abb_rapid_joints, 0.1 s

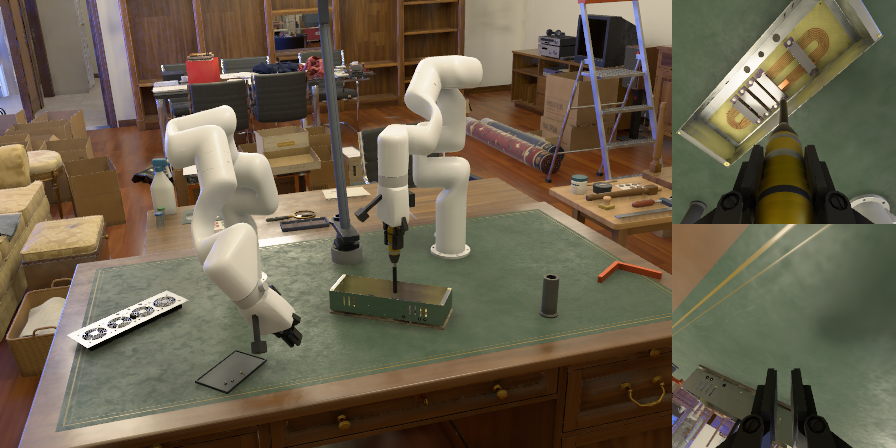R joints -28 25 24 116 28 54 7, 544 -273 75, -10 54 -83, -55 -73 -41, 11. L joints 20 -11 24 133 6 58 -39, 351 45 202, 0 -1 -100, -98 -20 0, 32. Camera 1867 -446 856, -91 20 -36, 23 97 -5
T_ROB_R: MoveAbsJ [-27.9,25.2,24.0,116.4,28.0,53.7,7.1], vmax, fine, tool0;
T_ROB_R: g_MoveTo 11.0;
T_ROB_L: MoveAbsJ [19.7,-11.3,23.6,132.5,5.7,57.7,-38.8], vmax, fine, tool0;
T_ROB_L: g_MoveTo 32.2;

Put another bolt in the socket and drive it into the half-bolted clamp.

T_ROB_R: MoveAbsJ [-23.5,22.4,18.9,117.8,25.6,50.9,28.5], vmax, fine, tool0;
T_ROB_L: MoveAbsJ [19.7,-11.4,23.6,132.5,5.7,57.8,-38.8], vmax, fine, tool0;
T_ROB_L: g_MoveTo 0.0;
